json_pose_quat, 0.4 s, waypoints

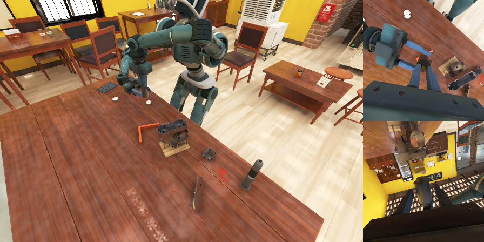R 444 63 241, -14 99 0, -99 -14 0, 52. L 442 68 297, 0 1 -100, -36 93 1, 16. Base. Camera 806 777 766, -48 -53 -70, -74 67 1
{"right": {"position": [0.444, 0.063, 0.241], "rotation": [0.466, -0.532, 0.463, 0.534], "gripper": 0.052}, "left": {"position": [0.442, 0.068, 0.297], "rotation": [0.001, 0.182, -0.983, -0.004], "gripper": 0.016}, "base": [0.000, 0.000, 0.000]}

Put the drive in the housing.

{"right": {"position": [0.453, -0.048, 0.244], "rotation": [0.406, -0.595, 0.515, 0.465]}, "left": {"position": [0.449, 0.100, 0.319], "rotation": [0.000, 0.245, -0.970, 0.000], "gripper": 0.000}}
